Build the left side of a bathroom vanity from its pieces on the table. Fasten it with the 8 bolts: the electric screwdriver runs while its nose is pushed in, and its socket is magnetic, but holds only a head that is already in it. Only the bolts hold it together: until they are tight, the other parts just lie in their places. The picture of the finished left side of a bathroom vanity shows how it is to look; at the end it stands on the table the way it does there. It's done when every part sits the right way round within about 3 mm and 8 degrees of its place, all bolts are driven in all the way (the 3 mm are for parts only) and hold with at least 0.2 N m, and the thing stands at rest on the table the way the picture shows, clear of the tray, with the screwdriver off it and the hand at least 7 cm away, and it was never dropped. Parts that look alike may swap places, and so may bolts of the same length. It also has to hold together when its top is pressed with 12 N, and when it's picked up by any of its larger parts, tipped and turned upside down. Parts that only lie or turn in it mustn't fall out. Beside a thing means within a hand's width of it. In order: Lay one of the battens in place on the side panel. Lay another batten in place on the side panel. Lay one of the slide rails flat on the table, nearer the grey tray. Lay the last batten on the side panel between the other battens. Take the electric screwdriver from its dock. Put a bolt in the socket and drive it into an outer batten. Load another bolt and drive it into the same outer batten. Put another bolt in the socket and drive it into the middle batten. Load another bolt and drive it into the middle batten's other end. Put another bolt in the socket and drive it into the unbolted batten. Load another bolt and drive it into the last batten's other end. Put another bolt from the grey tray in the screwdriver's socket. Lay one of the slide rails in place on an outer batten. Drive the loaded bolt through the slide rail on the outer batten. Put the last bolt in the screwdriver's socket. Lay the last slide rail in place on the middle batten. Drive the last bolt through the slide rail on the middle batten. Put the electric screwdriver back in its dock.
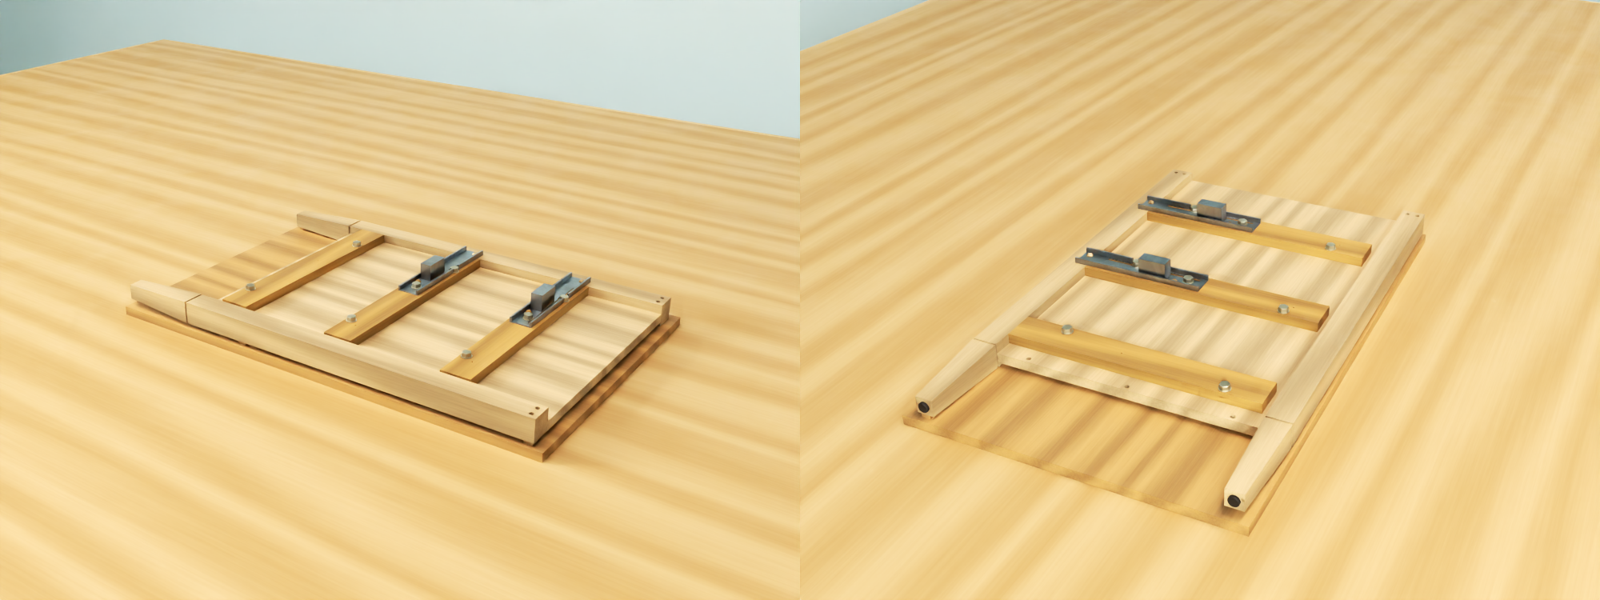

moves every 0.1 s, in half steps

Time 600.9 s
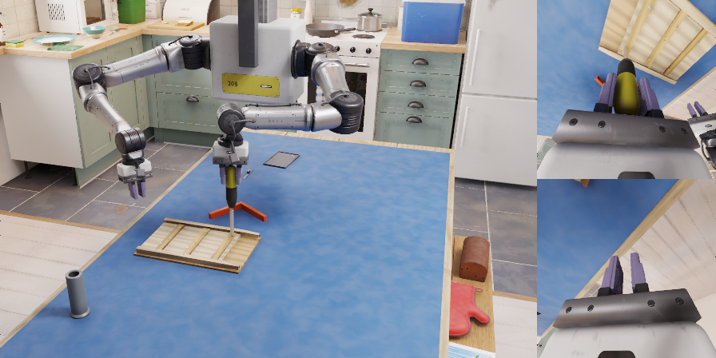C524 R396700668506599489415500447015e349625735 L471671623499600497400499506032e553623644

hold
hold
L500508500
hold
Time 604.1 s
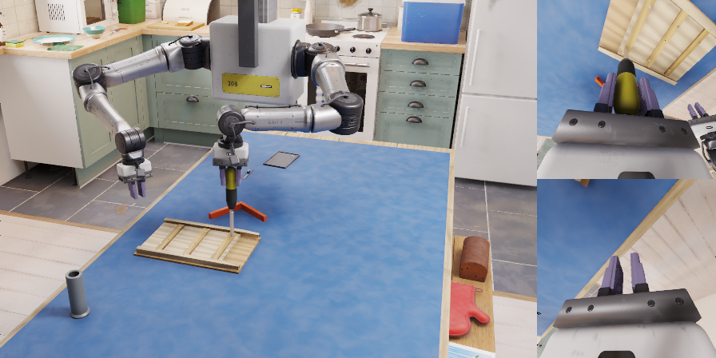C524 R396700668506599489415500447015e349625735 L471672623499600497400499506032e552624644

L501508502
hold
L500510500
hold
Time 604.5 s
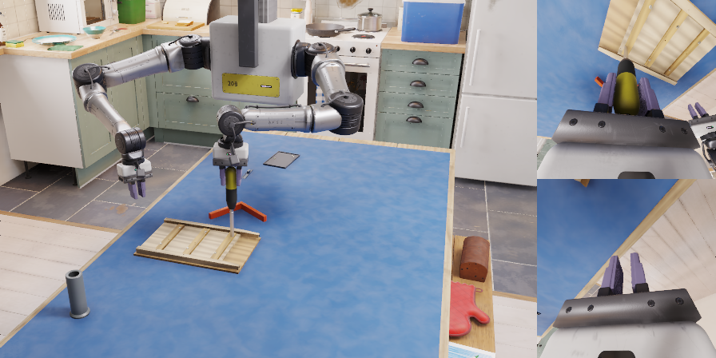C524 R396700668506599489415500447015e349625735 L471672623499600497400499506032e553624644

hold
hold
hold
hold
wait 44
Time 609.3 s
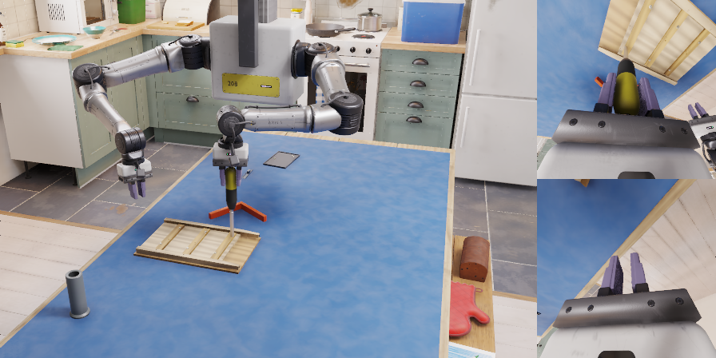C524 R396700668506599489415500447015e349625735 L471672623499600497400499506032e552624644

R507500501 L508506503497500503500
R520500500 L520504507496500511500e539500505
R540502498 L534504509493500520500
R564502497e520504461 L549508512493500529500
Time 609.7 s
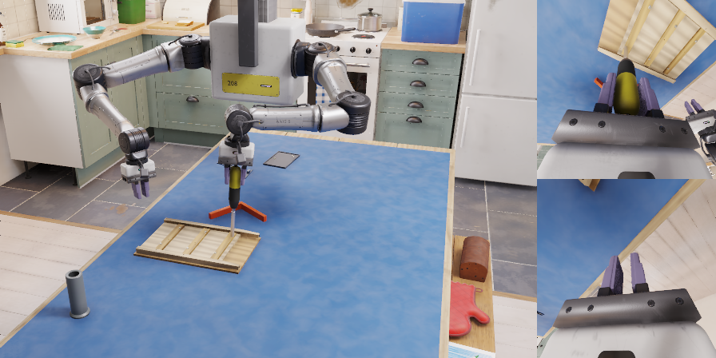C524 R401700668506599489415500447015e350625733 L474672624490599494401490506032e561624646

R584500497 L556512513493500534500
R593500495 L556514513493500534500
R596502496 L549514512493500529500
R596500496 L539516509493500525500
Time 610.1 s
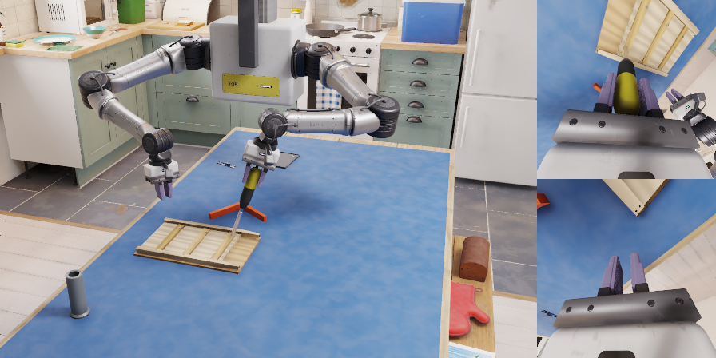C524 R420700667506599490415500447015e358628721 L485673627464593488407465508032e583630654

R596500496 L525510507496500515500
R596500496e556514439 L512500503
R596500496 L507490501502500499500
R597498493 L509480501
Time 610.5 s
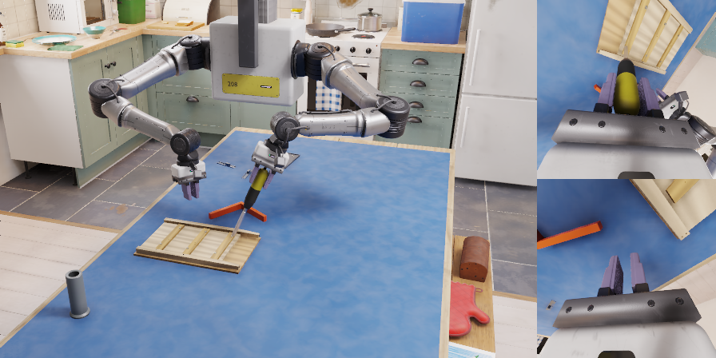C524 R441700666506599490415500447015e370632708 L489673628458590487409459508032e589631657

R598500495 L520466502500500496500
R599500497 L538454503503500486500e515462500
R590498496500500500500 L554448505506500473500
R576498496 L569446503508500464500
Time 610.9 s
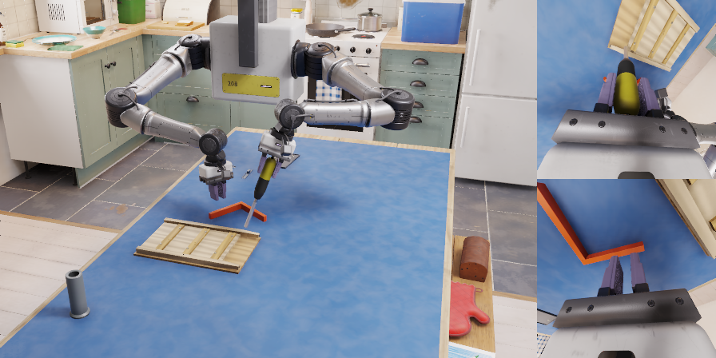C524 R462700665506599490415500447015e385636698 L497665629468594489405469507032e592624657

R558500497 L567452504509500461500
R540500498 L558460503508500464500
R522500499 L545472503507500471500
R508500499 L531482502505500481500
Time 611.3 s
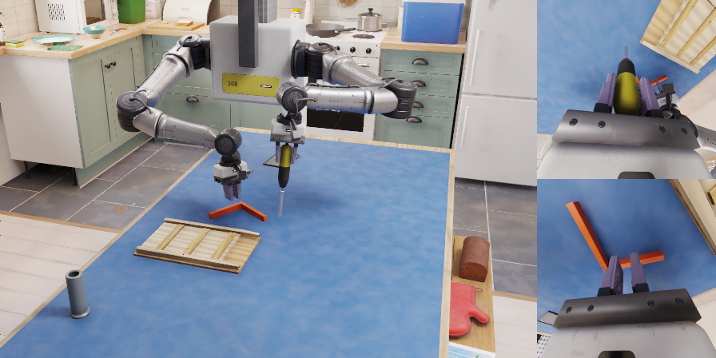C524 R472700665506599490415500447015e393638694 L510657630494600495400494507032e592616656

L518490501502500488500
hold
hold
hold
hold
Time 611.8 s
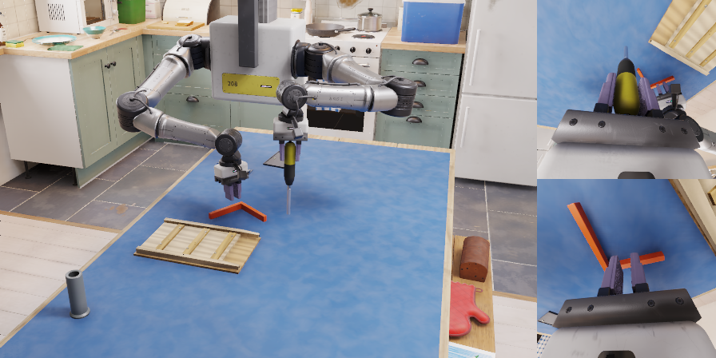C524 R472700665506599490415500447015e393638694 L512656630499600496400499507032e592615656

hold
B499500500
B494500500
B486500500
B476500500
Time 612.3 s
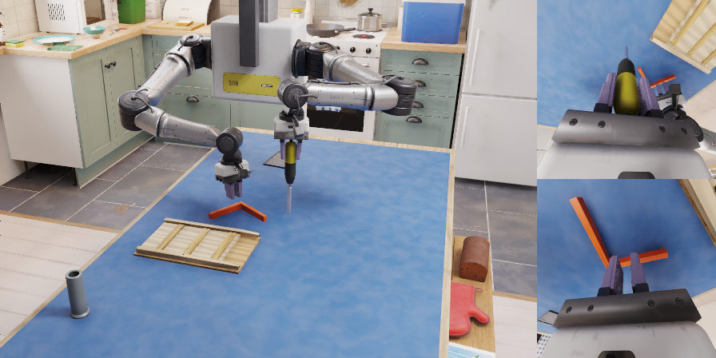C524 R473699667506599490415500447015e394638696 L513656632499600495400499507032e593615659

B467500500
B460500500
B453500500
B447500500
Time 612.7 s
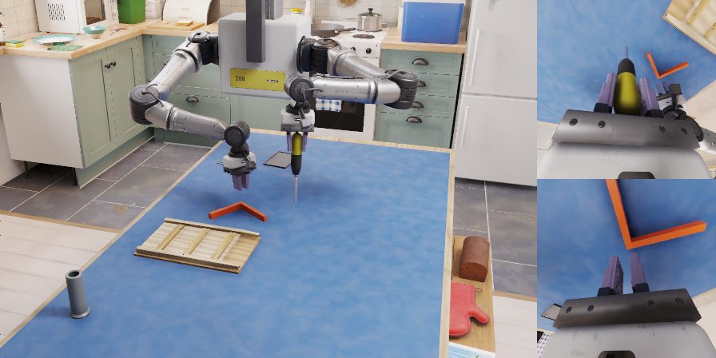C524 R479700686506599490415500447015e399638712 L519656651499600496400499507032e598615675

B441500500
B436500500
R501500502 B434500500
B432500500
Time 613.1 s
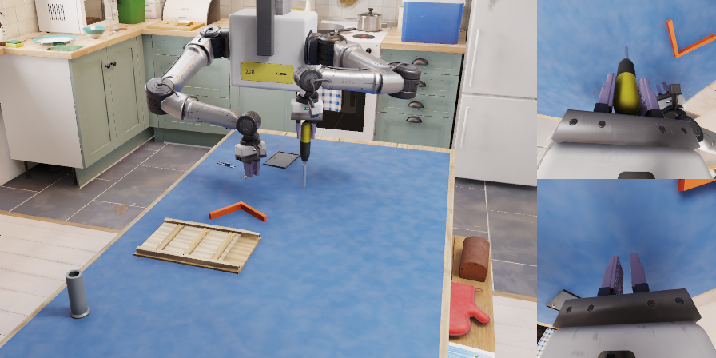C524 R488700713506599490415500447015e408638739 L528656678499600496400499507032e607615701

B431500500
B431500500
B433500500
B436500500
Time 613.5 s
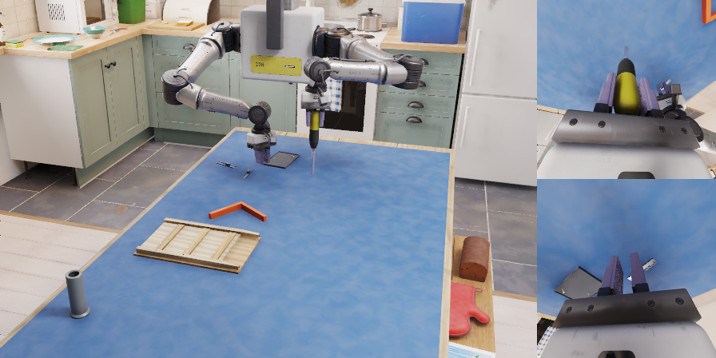C524 R497700742506599490415500447015e417638767 L538656707499600496400499507032e616615729

B440499500
B445499500
B451500500
B458501500
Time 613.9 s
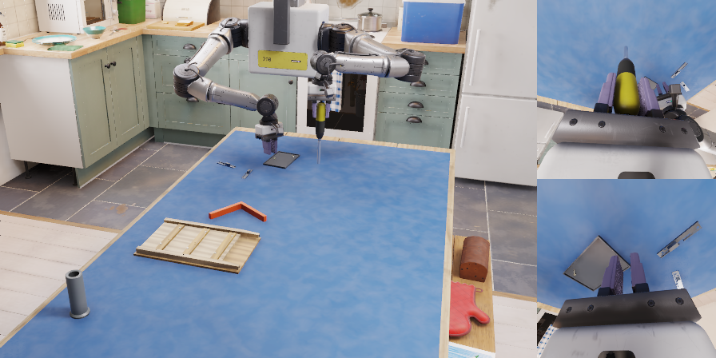C524 R504700764506599490415500447015e424638791 L545656729499600496400499507032e624615753

B465500500
B473499500
B482500500
B491500500
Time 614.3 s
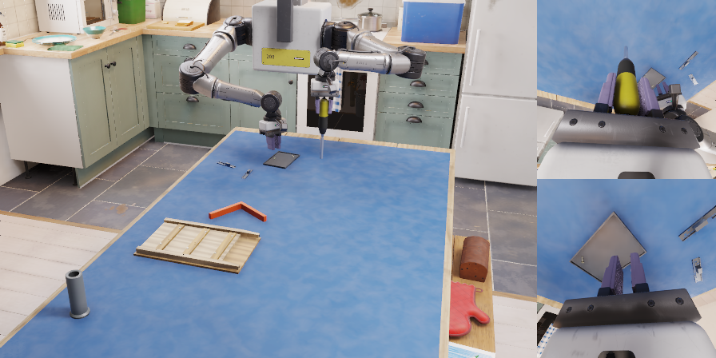C524 R508700774506599490415500447015e428638802 L548656739499600496400499507032e627615765

hold
hold
hold
hold
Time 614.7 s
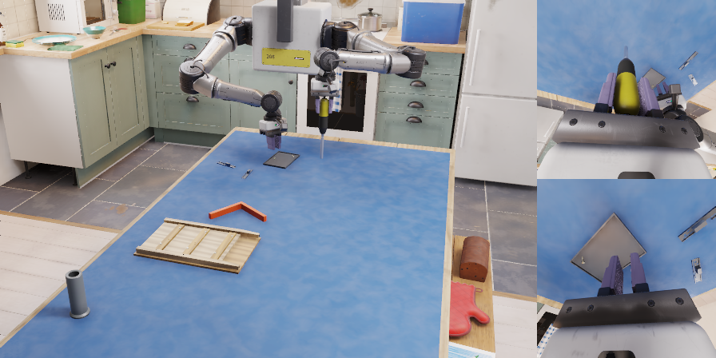C524 R507700774506599490415500447015e428638803 L548656739499600496400499507032e628615765

hold
hold
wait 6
R500500500
R499504513
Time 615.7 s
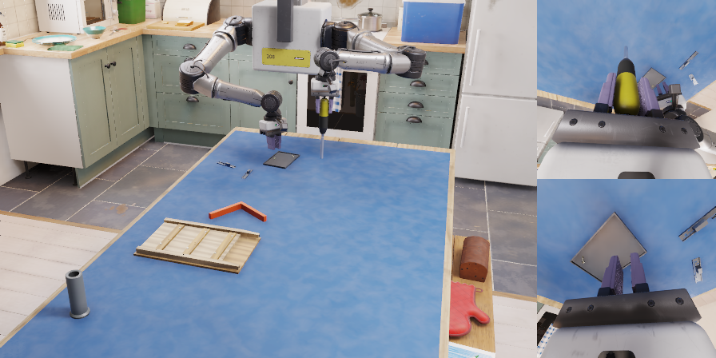C524 R507700774506599490415500447015e428638803 L548656739499600496400499507032e628615765

R499508529
R500514546
R500516556
R500514550
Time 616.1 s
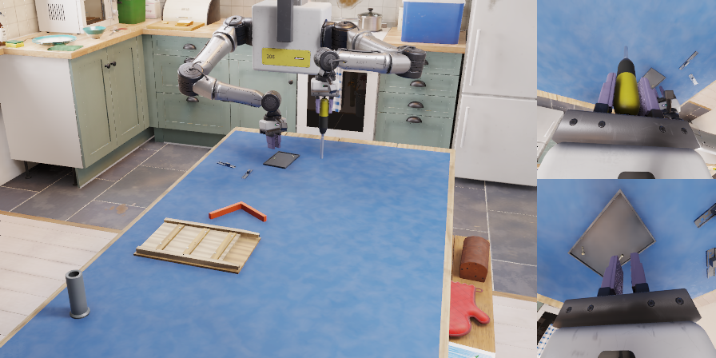C524 R507702783506599490415500447015e426641805 L548656739499600496400499507032e628615765

R499510533
R498504516
hold
hold
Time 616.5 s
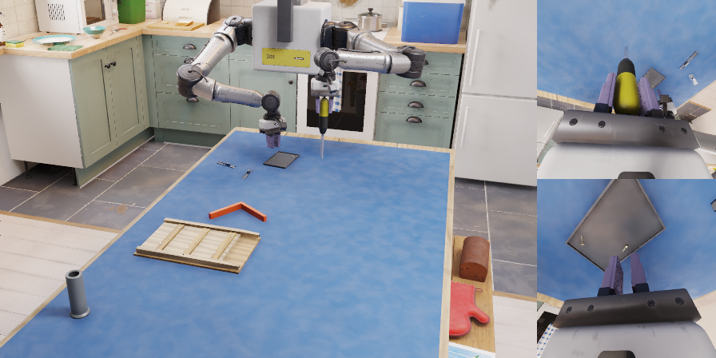C524 R507704788506599490415500447015e425642807 L548656739499600496400499507032e628615765

hold
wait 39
R503506497
R507514491500498500500
R512526482500496500500
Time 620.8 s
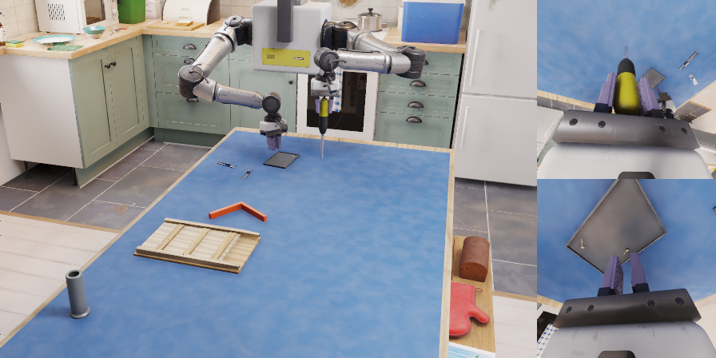C524 R508705787506599490416500446015e426643806 L548656739499600496400499507032e628615765

R516538476500496500500
R514540481500496500500
R508534488
R502526495
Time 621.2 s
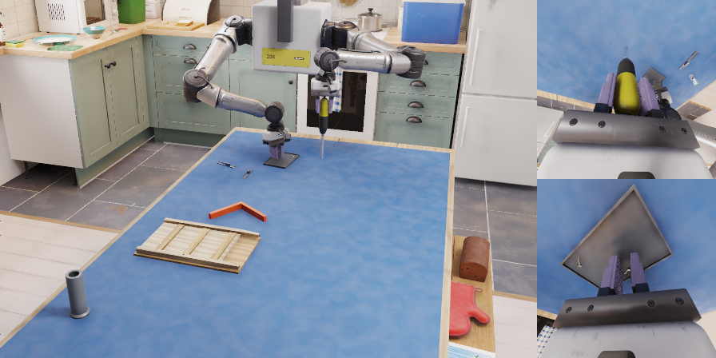C524 R511714783506599490417500444015e431647806 L548656739499600496400499507032e628615765

R501518497
R499510498
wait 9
R500504500500500500485
hold
hold
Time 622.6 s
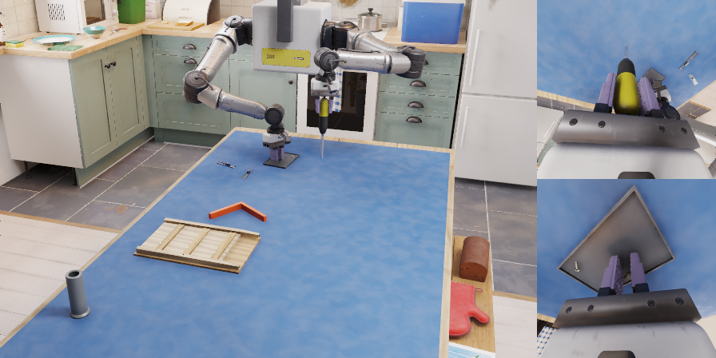C524 R511715783506599490417500444015e431648806 L548656739499600496400499507032e628615765

hold
hold
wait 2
R499502498
R500502496
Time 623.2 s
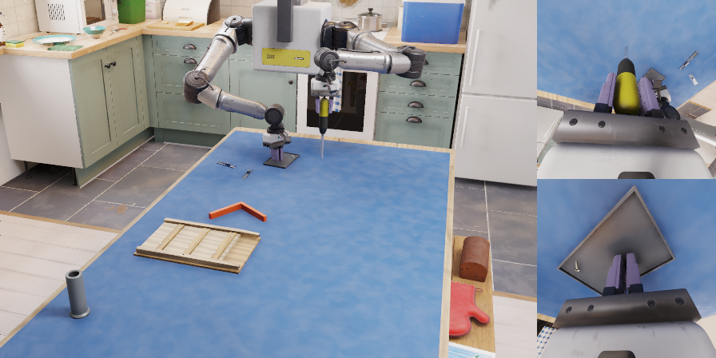C524 R511715783506599490417500444005e431648806 L548656739499600496400499507032e628615765

R503500492
R506500489
R505500487
R504500489
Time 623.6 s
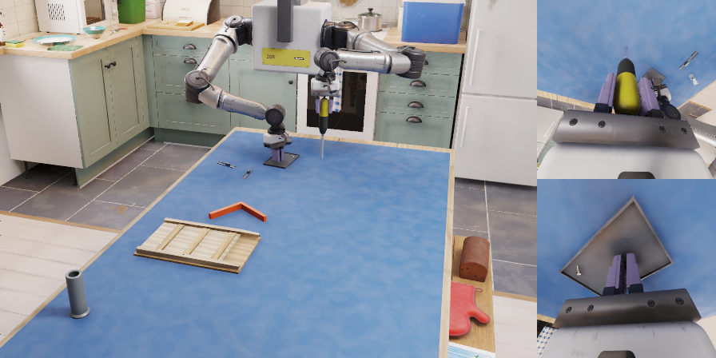C524 R511715781506599490417500444005e432648806 L548656739499600496400499507032e628615765

R503500492
R502500495
R502500495
R501500497500500500514
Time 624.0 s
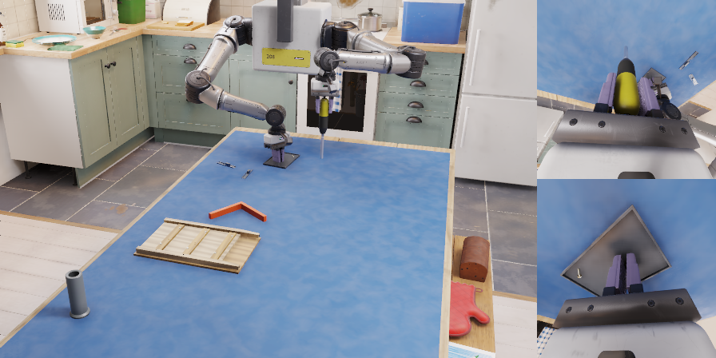C524 R512715779506599490417500444005e433648805 L548656739499600496400499507032e628615765

R500500500500500500507
hold
hold
hold
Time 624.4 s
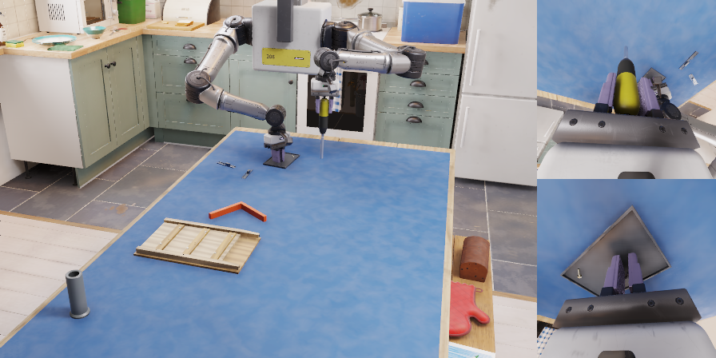C524 R512715779506599490417500444013e433648805 L548656739499600496400499507032e628615765

hold
hold
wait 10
R500490500
R500478500500502500500
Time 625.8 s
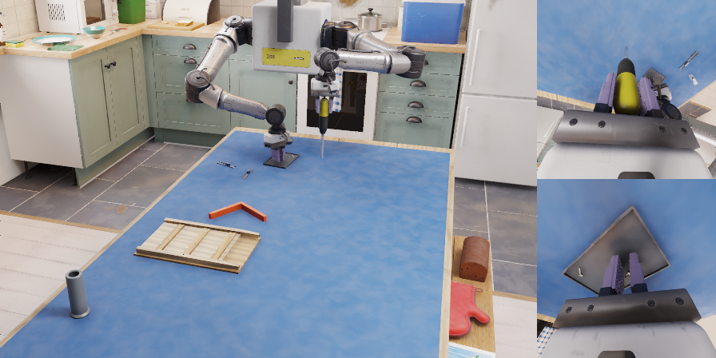C524 R512714779506599490417500444012e433648805 L548656739499600496400499507032e628615765

R498472505506514499500e495484493
R497474512513528501500
R496478517519540503500
R498482520523546503500
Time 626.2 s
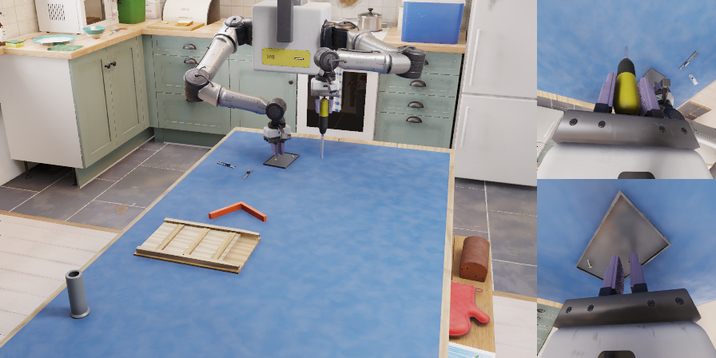C524 R511709782505600498408503461012e432646805 L548656739499600496400499507032e628615765

R496482521524548505500
R495482519520546507500
R497482519518542507500
R498486516517536508500
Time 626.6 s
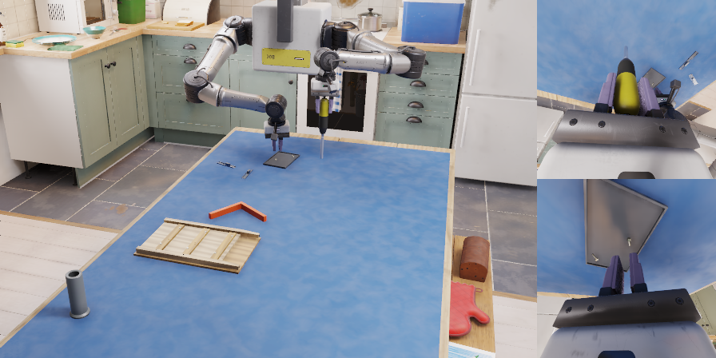C524 R510705786502599513400503495012e432648806 L548656739499600496400499507032e628615765

R498490512512526508500
R499492507509516505500
R499496503505508502500
hold
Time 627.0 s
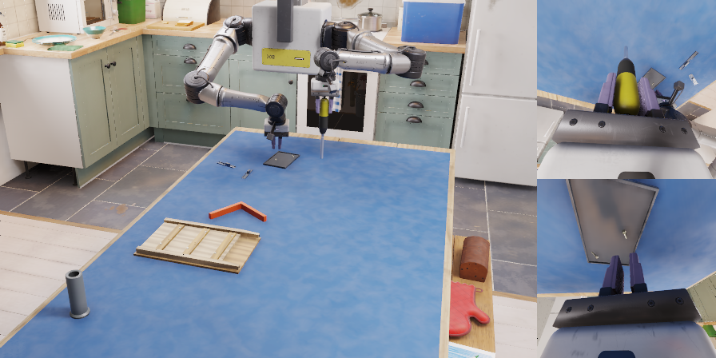C524 R510704788501598519400499510012e433648806 L548656739499600496400499507032e628615765

R500500500
hold
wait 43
R500504500500500500497
R498516501500494500507
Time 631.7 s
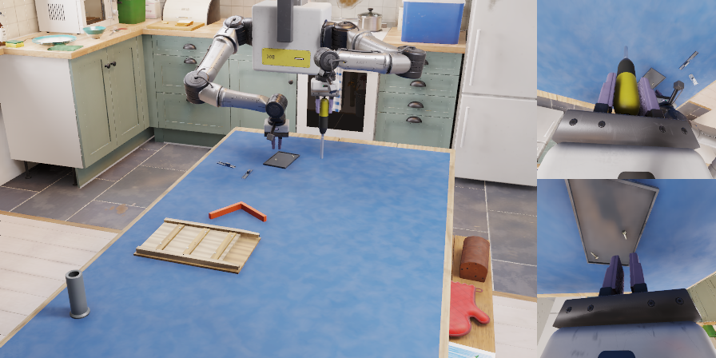C524 R510704788501598519400499509012e433648806 L548656739499600496400499507032e628615765

R496532500499488498500
R496542500499486498500
R496546502500488500500
R498536501500492500500
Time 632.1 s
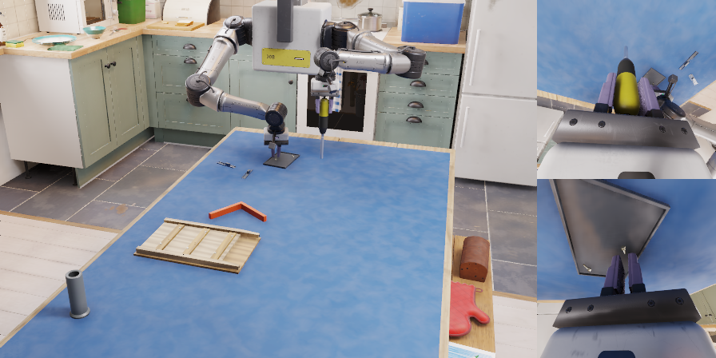C524 R509712788499598520400499500009e434652807 L548656739499600496400499507032e628615765

R500524500
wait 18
R500500500
hold
R500502500500500500490
hold
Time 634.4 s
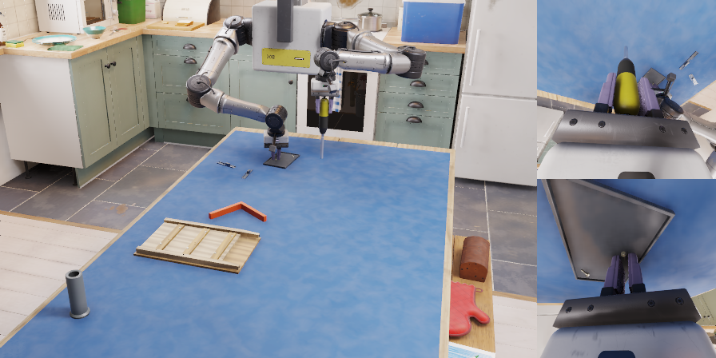C524 R509715788499598519400499499009e434653807 L548656739499600496400499507032e628615765

hold
hold
R503500501
R501488502
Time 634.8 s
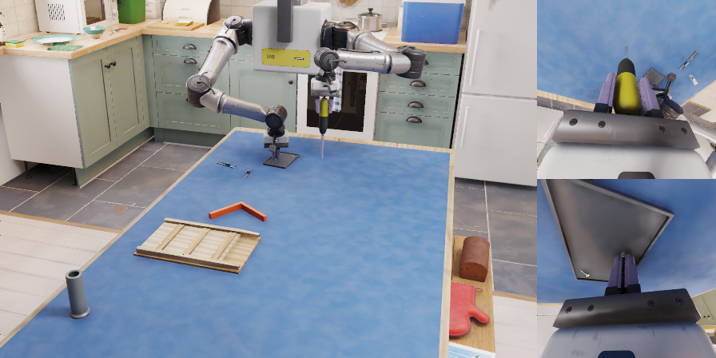C524 R509715788499598519400499499001e434653807 L548656739499600496400499507032e628615765

R499474498499498498500
R489472481494490487500
R480478463486480473500
R472486451481472465500
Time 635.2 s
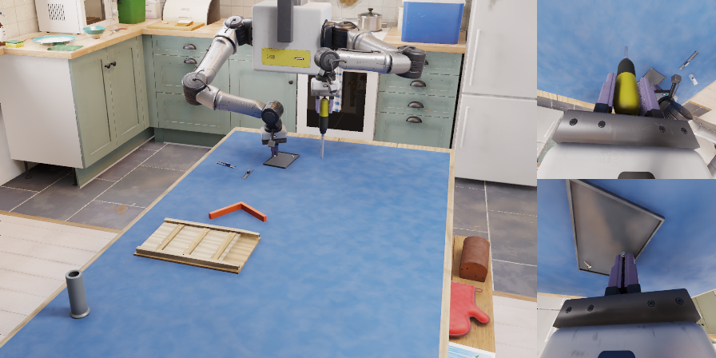C524 R508710785505599516400506493001e429650808 L548656739499600496400499507032e628615765

R470490445479468461500
R471492443475468463500
R470494445472470464500 L497498499
R470494445469470463500 L485496500
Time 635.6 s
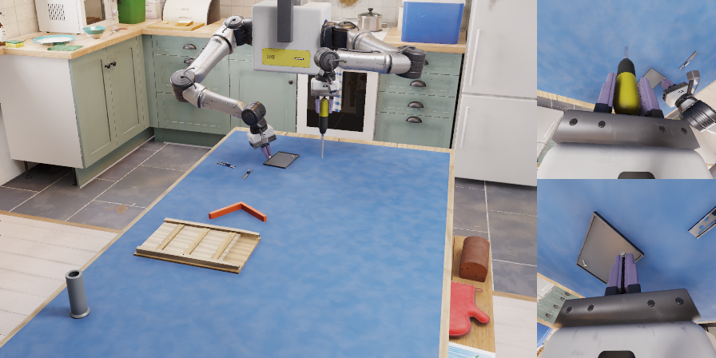C524 R501708774530595503410529467001e418650815 L548656739499600496400499507032e627615765

R470492445467470464500 L467492499
R469490444466470467500 L439486496
R467490444464472467500 L418484492
R467490444462474468500 L403482492
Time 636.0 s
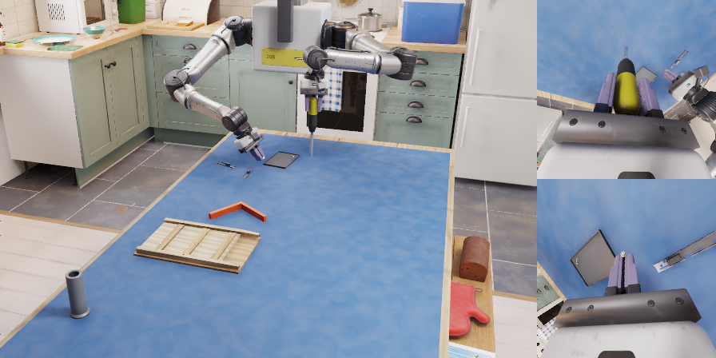C524 R494706761557581489433539437001e411652822 L536654738499600496400499507032e616615760

R468490446459474470500 L397482492
R468490446457476471500 L395480493e399486472
R467490444455478471500 L393480494
R469490444454482474500 L391482495
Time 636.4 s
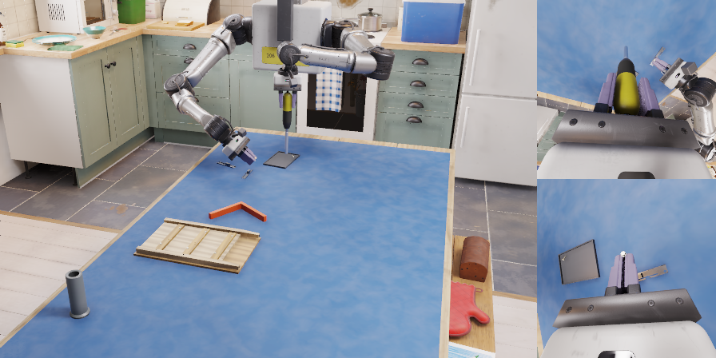C524 R486703749576561479454528416001e412658828 L512650737499600496400499506032e594613753

R469490448455484476500 L394484496
R474488455460486478500 L395480493
R477492462466490482500 L397482492
R484494472473494488500 L407486492e408480509
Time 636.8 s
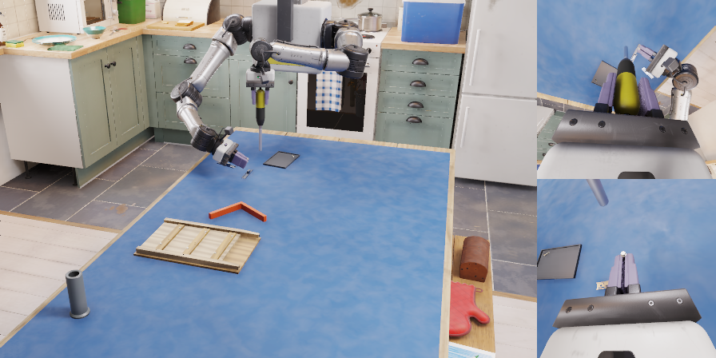C524 R480701739587540472466508406001e419665829 L489647735499600496400499506032e570611752

R490496482482496493500e512516497 L425492493
R496498491492498497500 L455506496e456498508
L482520499
L497512499
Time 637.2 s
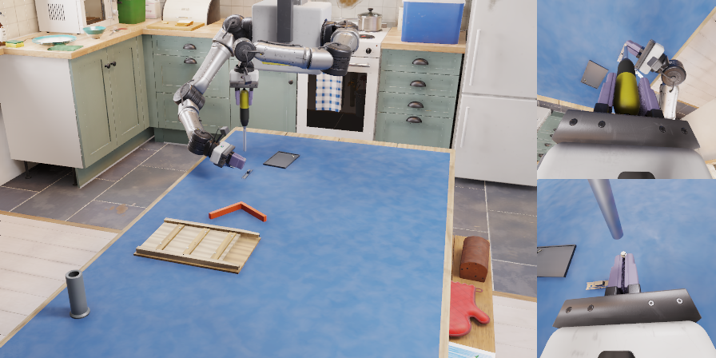C524 R478700737589534470468502405001e421667828 L478648735499600496400499507032e559610754

hold
hold
hold
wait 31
L500500500
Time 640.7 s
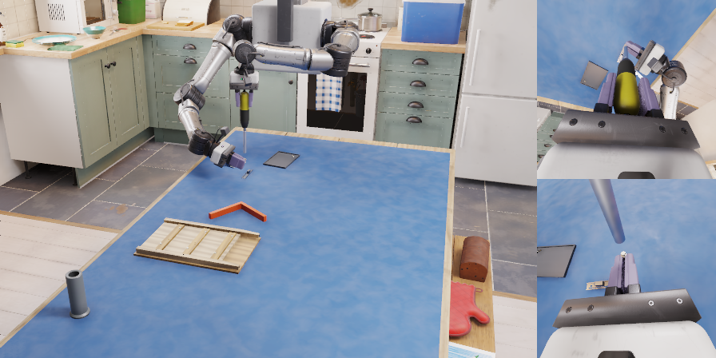C524 R478700737589534471468502405001e421667828 L478649735499600496400499507032e559610754

L500508500
L501516502
L501518502
L500514500
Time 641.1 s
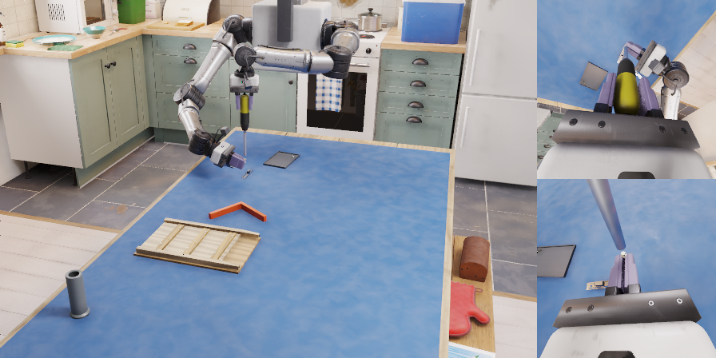C524 R478700737589534471468502405001e421667828 L478651735499600496400499507032e560612754

L500512500
L500510500
L500506500
L500504500
